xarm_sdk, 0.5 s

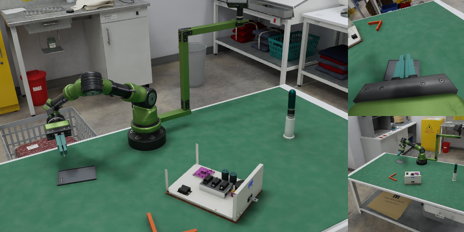R 70 -376 113, 88 -9 -47, -9 -100 2, 5. Camera 1417 -569 905, -79 40 -46, 47 88 -4
arm.set_servo_cartesian([69.9, -375.9, 112.9, 178.0, -62.1, -3.3])
arm.set_gripper_position(43)

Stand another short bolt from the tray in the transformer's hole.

arm.set_servo_cartesian([116.0, -327.1, 145.6, 179.5, -55.7, 13.9])
arm.set_gripper_position(50)
